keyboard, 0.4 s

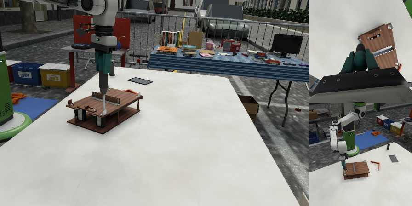R -177 241 936, -2 100 -4, -75 1 66, 32. Base. Camera 1266, 2 36 93, 100 -7 0

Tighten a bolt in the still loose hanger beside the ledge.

> a1 r1 w1 e23 x32
